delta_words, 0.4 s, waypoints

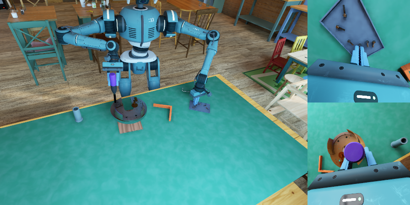R -195 621 854, 5 81 -58, -100 0 -8, 35. L 353 860 993, 0 100 0, -88 0 -48, 3. Base. Camera 876, 4 66 75, 100 -6 0

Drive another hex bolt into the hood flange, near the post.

R down 2 tipaway 1 close 34 L left 1 up 2 near 1 tipaway 0 close 3 B500500500
